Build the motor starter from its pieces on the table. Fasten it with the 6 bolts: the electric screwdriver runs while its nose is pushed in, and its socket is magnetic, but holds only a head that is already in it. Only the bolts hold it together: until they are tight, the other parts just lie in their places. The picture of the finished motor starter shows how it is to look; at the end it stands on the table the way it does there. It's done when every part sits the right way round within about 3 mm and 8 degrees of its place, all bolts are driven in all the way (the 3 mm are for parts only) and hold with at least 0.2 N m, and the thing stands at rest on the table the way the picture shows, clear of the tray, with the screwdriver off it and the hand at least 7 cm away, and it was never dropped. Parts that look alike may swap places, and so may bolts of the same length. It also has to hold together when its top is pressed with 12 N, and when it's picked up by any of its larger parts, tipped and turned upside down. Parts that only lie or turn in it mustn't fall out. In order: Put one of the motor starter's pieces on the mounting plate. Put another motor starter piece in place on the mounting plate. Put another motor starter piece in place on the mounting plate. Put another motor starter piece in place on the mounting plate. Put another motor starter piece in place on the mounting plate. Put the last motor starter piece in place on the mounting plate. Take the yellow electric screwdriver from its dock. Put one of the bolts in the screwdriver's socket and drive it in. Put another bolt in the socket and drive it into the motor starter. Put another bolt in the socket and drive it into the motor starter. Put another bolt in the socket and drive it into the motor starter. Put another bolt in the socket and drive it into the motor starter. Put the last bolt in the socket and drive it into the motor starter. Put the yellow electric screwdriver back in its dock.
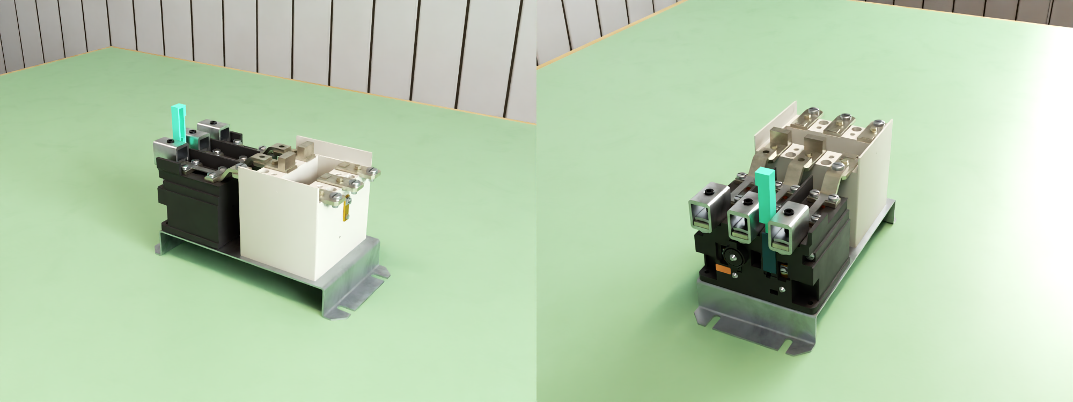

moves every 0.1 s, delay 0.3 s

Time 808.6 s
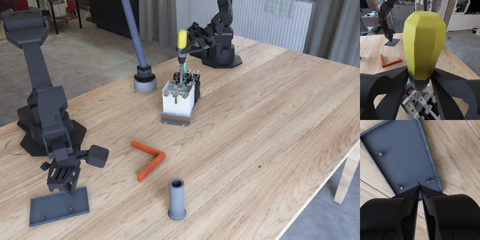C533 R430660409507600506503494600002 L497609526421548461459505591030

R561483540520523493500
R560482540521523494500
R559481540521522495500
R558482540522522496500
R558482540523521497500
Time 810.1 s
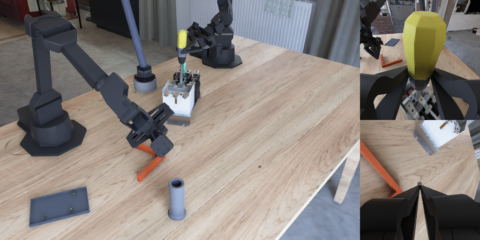C533 R491645455542568560572435524002 L497609526421548461459505591030

R555479541530516510500
R555479542531515511500
R556479544532514512500
R555478544532513512500
R552477543531512512500
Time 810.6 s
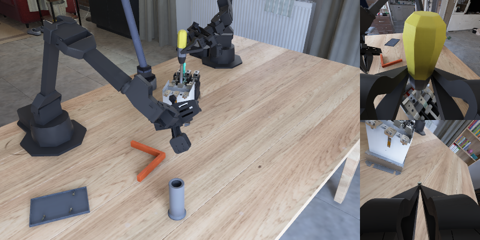C533 R513639473550545574582448476002 L497609527421548461459505591030

R545475538528510511500
R536474530523508509500
R524469521516505504500
R514460512509503498500
R507461506503502495500
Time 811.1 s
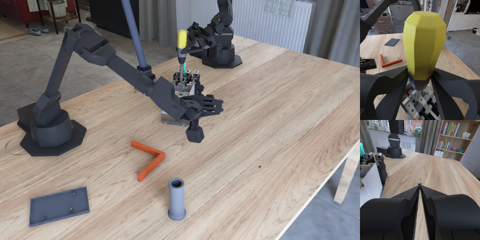C533 R530633488556526579583478448002 L497609527421548461459505591030

R503466503
R502473501500501494500
R502480501500501496500
R502484501
R502486501
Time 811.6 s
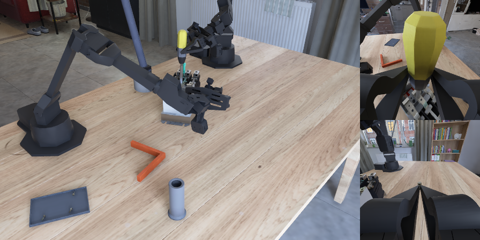C533 R535629493559518579581491442002 L497609527421548461459505591030

R501486501500500497500
R501486501
hold
hold
hold
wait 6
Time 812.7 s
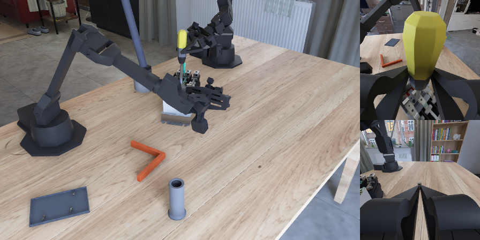C533 R536628493559518579581491442002 L497609527421548461459505591030

hold
hold
R501486501
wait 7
L504502502
L502482503498500500500
L500461504495500502500
L504451501494498502500
L509447495494495502500
L518451483495491501500
L526459472497488500500
L533462464497484500500
L538466460498482500500
